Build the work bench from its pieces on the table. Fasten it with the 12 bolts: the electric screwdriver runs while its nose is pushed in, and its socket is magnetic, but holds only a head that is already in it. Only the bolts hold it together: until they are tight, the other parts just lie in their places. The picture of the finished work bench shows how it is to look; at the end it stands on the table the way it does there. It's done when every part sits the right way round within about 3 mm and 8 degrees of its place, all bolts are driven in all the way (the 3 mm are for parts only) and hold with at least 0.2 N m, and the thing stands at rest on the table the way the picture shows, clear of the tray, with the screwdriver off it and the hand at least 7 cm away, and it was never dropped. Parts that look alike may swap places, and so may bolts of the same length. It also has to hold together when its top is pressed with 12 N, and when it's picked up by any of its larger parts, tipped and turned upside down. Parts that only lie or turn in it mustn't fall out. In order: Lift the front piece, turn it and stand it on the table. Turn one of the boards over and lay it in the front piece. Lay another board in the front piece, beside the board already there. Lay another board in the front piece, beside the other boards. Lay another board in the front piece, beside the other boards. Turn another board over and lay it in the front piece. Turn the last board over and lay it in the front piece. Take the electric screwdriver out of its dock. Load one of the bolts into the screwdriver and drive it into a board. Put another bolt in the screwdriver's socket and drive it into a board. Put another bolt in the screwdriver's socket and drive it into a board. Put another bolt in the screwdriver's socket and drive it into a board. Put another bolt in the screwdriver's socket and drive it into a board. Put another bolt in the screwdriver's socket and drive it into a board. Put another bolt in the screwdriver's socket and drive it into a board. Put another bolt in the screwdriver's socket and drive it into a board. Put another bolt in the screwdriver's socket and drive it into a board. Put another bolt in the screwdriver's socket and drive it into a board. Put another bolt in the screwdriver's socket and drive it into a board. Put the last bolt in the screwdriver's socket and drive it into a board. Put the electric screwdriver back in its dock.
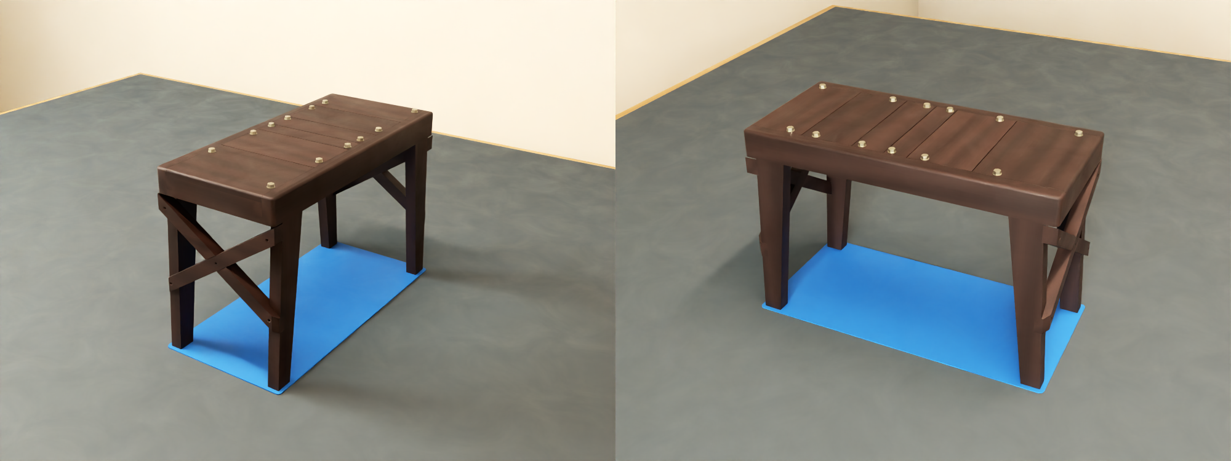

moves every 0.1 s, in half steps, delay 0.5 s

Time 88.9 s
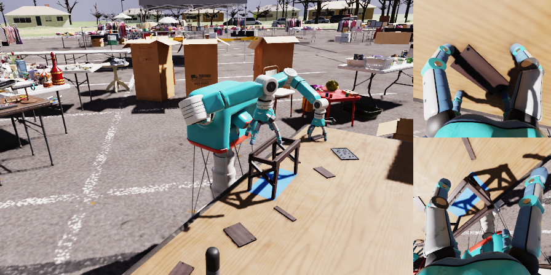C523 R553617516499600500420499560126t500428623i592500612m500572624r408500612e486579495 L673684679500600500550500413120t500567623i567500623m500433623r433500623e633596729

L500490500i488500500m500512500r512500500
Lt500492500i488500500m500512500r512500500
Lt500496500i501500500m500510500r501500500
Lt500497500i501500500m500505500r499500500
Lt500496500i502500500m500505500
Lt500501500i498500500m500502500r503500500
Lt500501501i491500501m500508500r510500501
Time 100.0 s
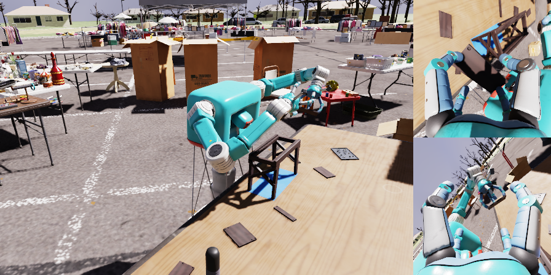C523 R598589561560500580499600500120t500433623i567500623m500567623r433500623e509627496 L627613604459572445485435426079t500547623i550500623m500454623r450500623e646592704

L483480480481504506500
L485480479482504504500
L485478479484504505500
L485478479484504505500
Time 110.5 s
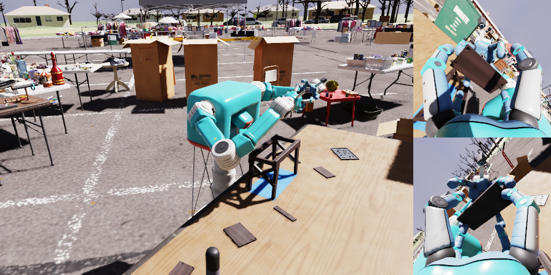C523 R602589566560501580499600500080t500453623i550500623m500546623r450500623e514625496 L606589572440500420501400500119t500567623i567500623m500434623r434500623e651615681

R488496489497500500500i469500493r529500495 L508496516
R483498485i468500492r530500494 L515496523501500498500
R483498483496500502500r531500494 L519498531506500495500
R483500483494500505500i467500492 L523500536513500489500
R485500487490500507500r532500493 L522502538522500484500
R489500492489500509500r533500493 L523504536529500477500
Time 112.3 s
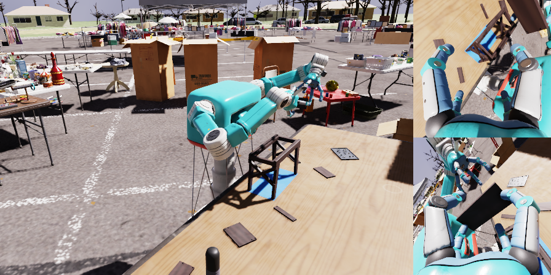C523 R595593559556533576480595474080t500453623i549500623m500546623r449500623e507610492 L623599600467583455450445433119t500567623i567500623m500434623r434500623e647581691

R491502496487500511500r540500490 L535530567523502482500
R491504496486500512500 L533530564518500486500
R492504497485500511500i461500490r541500489 L529526556511500491500
R492504497486500509500 L523520546508500496500
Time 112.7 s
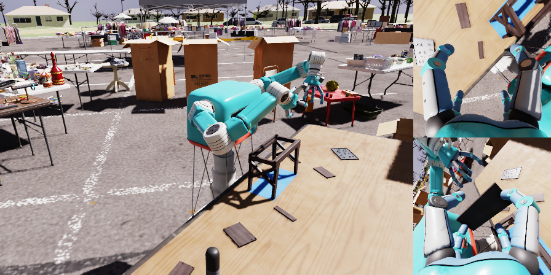C523 R594594557553545572473589464080t500453623i549500623m500546623r449500623e508605492 L630607613488598484442480421119t500567623i567500623m500434623r434500623e645577690

R492504494486500509500 L515512533505500496500
R490502493487500511500 L509506521
R489502495487500511500i460500489 L505502511
R491504496485500511500
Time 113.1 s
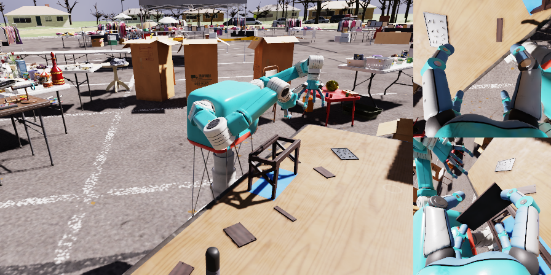C523 R592596556549556566466583455080t500453623i550500623m500546623r449500623e508600493 L638614627498600497440497420119t500567623i567500623m500434623r434500623e644579698

R491506496485500511500
R491504496487500511500
R490506493487500511500
R490504493486500509500
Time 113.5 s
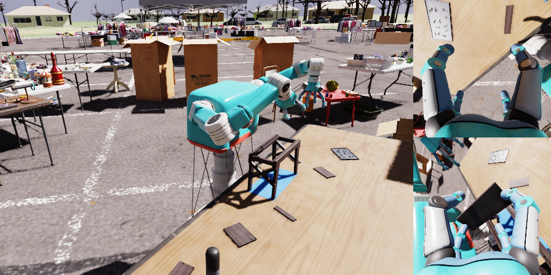C523 R590598554544566560460575447080t500453623i550500623m500546623r449500623e509596493 L641616632500600500440500420119t500567623i567500623m500434623r434500623e643580703

R489506495486500509500
R489506495486500509500
R489506495486500512500
R490506493486500512500
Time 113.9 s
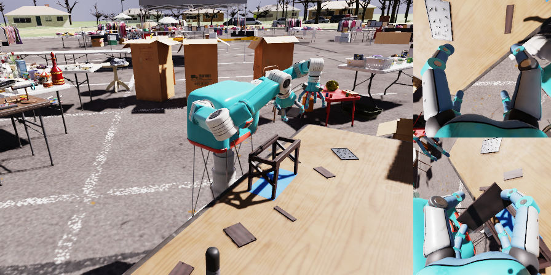C523 R588600552539576553454566440080t500453623i550500623m500546623r449500623e511592494 L641617632500600500440500420119t500567623i567500623m500434623r434500623e643580703

R490506493486500509500
R489506495486500509500
R488508493487500511500
R488508493487500511500
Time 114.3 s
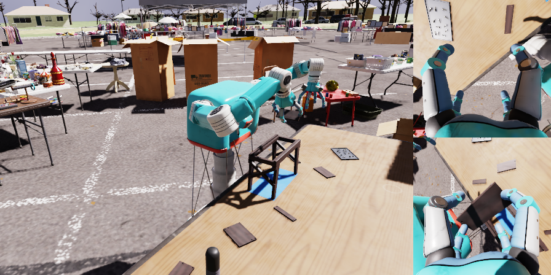C523 R586602551532584544449555433080t500453623i550500623m500546623r449500623e512589495 L641616632500600500440500420119t500567623i567500623m500434623r434500623e643580703

R489510492486500509500
R486510492486500509500
R484510491487500511500
R485510489487500511500
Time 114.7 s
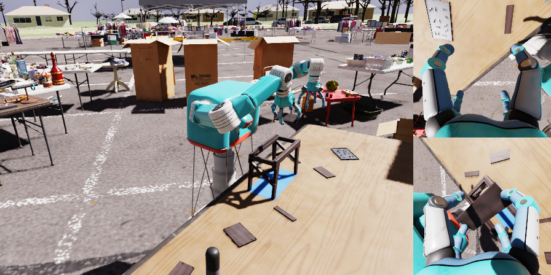C523 R584605549526590535446544428080t500453623i550500623m500546623r449500623e513586496 L641616632500600500440500420119t500567623i567500623m500434623r434500623e643580703

R485512489487500511500
R484512491486500509500e499488504
R481514489486500509500 Le496494502
R479516485487500511500
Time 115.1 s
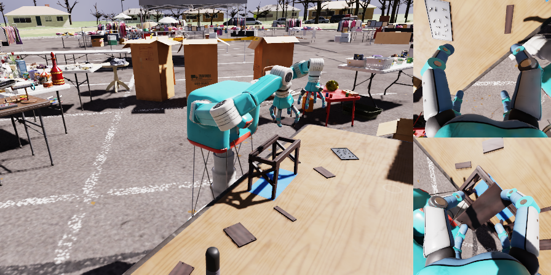C523 R581608546519595526443532425080t500453623i550500623m500546623r449500623e514585497 L641616632500600500440500420119t500567623i567500623m500434623r434500623e643580703

R477520484487500511500
R475526480486500512500
R470530476487500511500
R466536473489500509500
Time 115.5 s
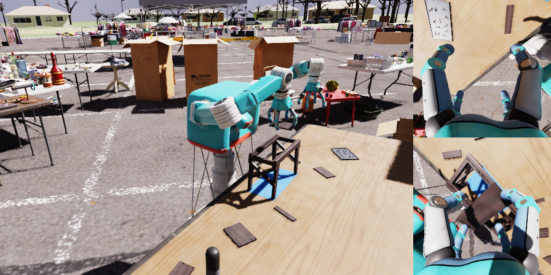C523 R578612543512598516441520422080t500453623i550500623m500546623r449500623e514583498 L641617632500600500440500420119t500567623i567500623m500434623r434500623e643580703

R464540471490500507500
R467540474492498504500
R477536481495498504500
R482530487
